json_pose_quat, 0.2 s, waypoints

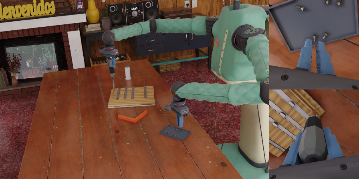R 820 -344 969, 0 0 -100, 71 -71 0, 34. L 543 332 804, 0 0 -100, 20 -98 0, 10. Camera 1000 1741 1659, -14 -91 -39, -98 19 -8
{"right": {"position": [0.820, -0.344, 0.969], "rotation": [0.000, 0.924, 0.381, 0.002], "gripper": 0.034}, "left": {"position": [0.543, 0.332, 0.804], "rotation": [0.000, 0.995, 0.102, -0.002], "gripper": 0.010}}

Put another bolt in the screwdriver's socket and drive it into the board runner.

{"right": {"position": [0.820, -0.344, 0.967], "rotation": [0.002, 0.924, 0.382, -0.002], "gripper": 0.000}, "left": {"position": [0.542, 0.332, 0.803], "rotation": [0.001, 0.995, 0.100, -0.002]}}
